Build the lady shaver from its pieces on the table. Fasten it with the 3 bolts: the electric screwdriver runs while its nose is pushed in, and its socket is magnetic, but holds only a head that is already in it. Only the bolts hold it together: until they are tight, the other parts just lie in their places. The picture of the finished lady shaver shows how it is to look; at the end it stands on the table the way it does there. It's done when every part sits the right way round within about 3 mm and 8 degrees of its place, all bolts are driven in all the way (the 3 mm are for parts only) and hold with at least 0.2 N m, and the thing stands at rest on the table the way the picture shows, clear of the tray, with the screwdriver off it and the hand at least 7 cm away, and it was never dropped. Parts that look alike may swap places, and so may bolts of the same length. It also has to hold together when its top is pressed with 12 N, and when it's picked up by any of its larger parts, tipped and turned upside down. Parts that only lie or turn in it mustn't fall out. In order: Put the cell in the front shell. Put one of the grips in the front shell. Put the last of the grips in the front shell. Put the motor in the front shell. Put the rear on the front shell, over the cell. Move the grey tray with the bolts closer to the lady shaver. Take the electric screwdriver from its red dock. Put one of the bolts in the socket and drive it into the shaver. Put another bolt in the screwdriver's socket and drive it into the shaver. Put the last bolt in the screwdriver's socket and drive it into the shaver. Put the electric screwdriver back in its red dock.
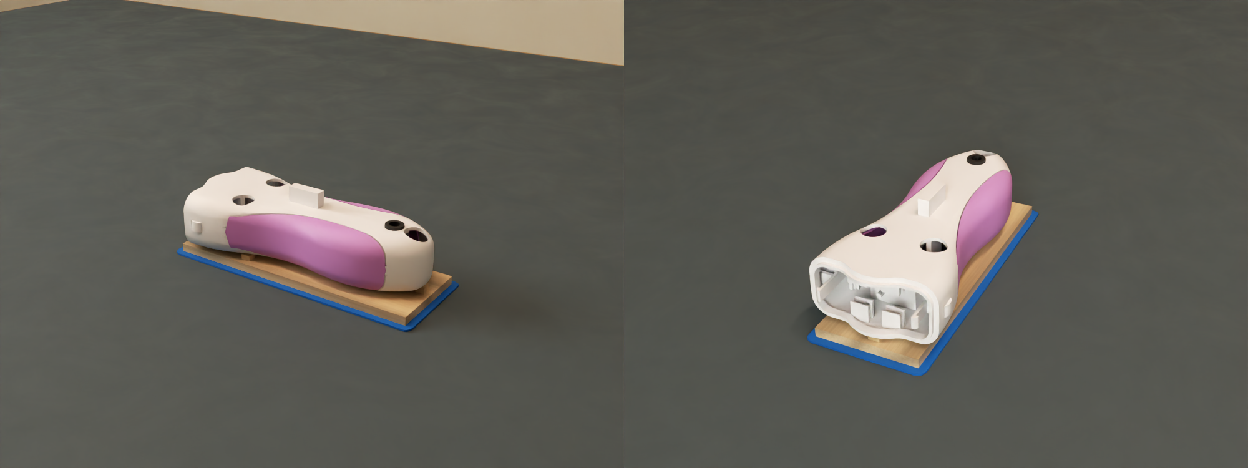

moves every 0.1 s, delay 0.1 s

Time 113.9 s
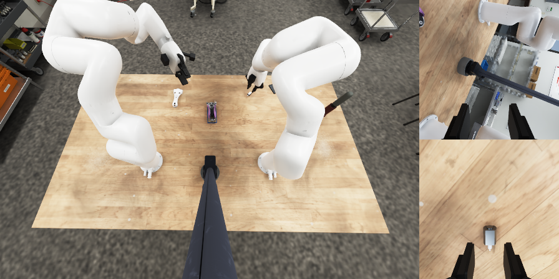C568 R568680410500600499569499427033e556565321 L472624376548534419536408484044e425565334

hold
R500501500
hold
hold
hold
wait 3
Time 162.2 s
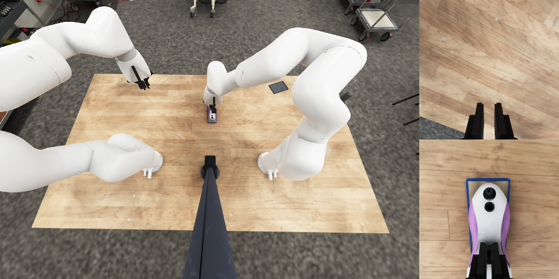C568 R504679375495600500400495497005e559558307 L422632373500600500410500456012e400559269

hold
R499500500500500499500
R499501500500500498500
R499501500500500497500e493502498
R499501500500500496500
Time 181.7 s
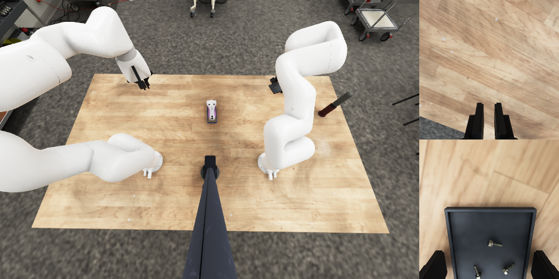C568 R621693424500600500466500594089e571580347 L422632373500600500410500456012e400559269

hold
hold
hold
hold
hold
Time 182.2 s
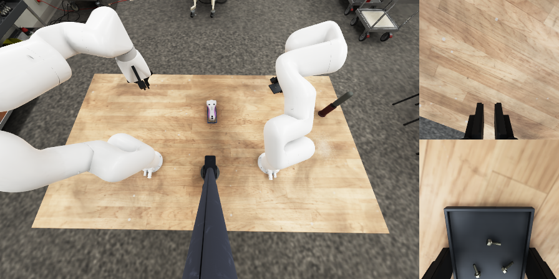C568 R621693424500600500466500594078e571580347 L422632373500600500410500456012e400559269

hold
hold
hold
hold
hold
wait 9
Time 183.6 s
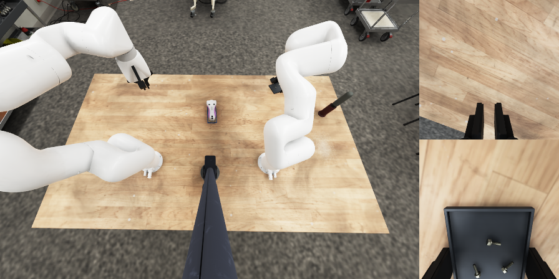C568 R621693424500600500466500594078e571580347 L422632373500600500410500456012e400559269

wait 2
R501500499
R501496499
R501492499
R501485501
R500477503
R496469503
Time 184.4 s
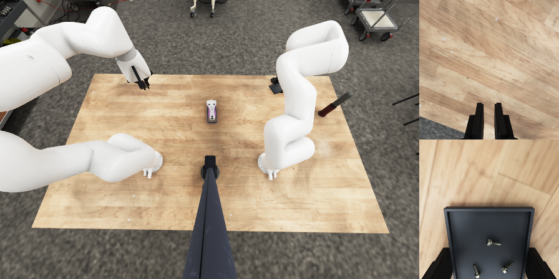C568 R621690423500600499466501594078e571577345 L422632373500600500410500456012e400559269

R490471499500499500500
R479475498500497500500
R470480497500496500500e488488483
R466483496500496500500
R465485494500496500500
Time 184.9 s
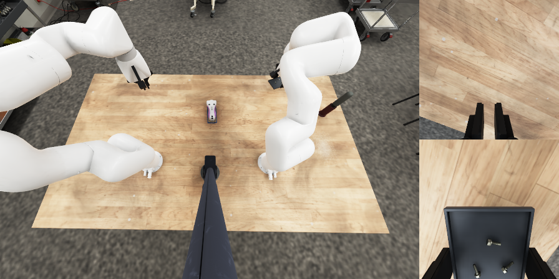C568 R610678422500600500462500592078e567570336 L422632373500600500410500456012e400559269

R466487495500496500500
R464490495500496500500
R464492494500495500500
R463492494500495500500
R464492495500496500500e493495487
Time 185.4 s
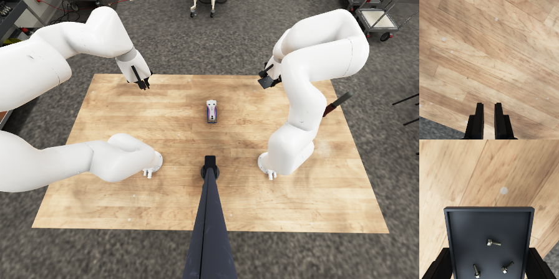C568 R591673419500600500454500589078e564565327 L422632373500600500410500456012e400559269

R464492495500496500500
R466492494500495500500
R468494493500495500500
R465495492499496501500
R462494493500496501500
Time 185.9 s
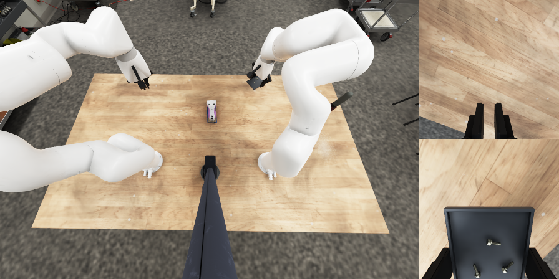C568 R572671415500600500447500585078e562562321 L422632373500600500410500456012e400559269

R464494494500495500500e494498491
R464495493500495500500
R463496494500496500500
R464497495500496500500
R462498494500495500500
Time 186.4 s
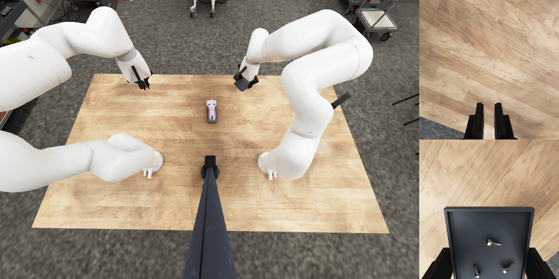C568 R552670412500600500440500580078e559562317 L422632373500600500410500456012e400559269

R462498494500495500500
R463497494500496500500
R464496493500496500500e489503496
R464496493500495501500
R464496495500495500500
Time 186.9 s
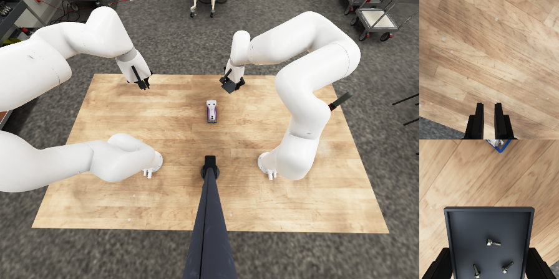C568 R533670409500600499434501575078e555563315 L422632373500600500410500456012e400559269

R464499495500496500500
R461499494500495500500
R462498495501495500500
R463498494500496501500
R462499493500496501500e485508499
